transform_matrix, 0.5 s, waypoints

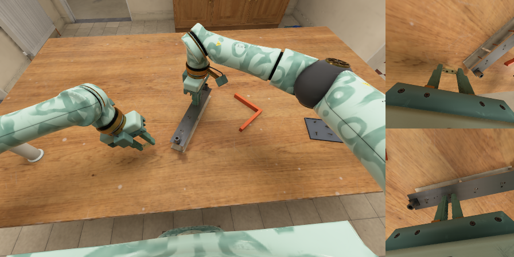R 576 -54 73, 0 1 -100, -88 47 1, 10. L 417 122 62, 0 -38 -92, 17 -91 38, 35. Base. Camera 172 -6 515, 54 -5 -84, -8 -100 0
right matrix: -0.467 -0.885 -0.005 0.576 -0.885 0.466 0.008 -0.054 -0.005 0.008 -1.000 0.073; gripper: 0.010
left matrix: 0.985 0.174 0.000 0.417 0.161 -0.910 -0.382 0.122 -0.066 0.377 -0.924 0.062; gripper: 0.035
base: 0.000 0.000 0.000

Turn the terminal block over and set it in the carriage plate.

right matrix: -0.223 -0.975 -0.003 0.548 -0.919 0.209 0.336 -0.064 -0.327 0.077 -0.942 0.112; gripper: 0.014
left matrix: 0.998 -0.055 -0.005 0.405 -0.040 -0.645 -0.763 0.059 0.039 0.762 -0.646 0.096; gripper: 0.000
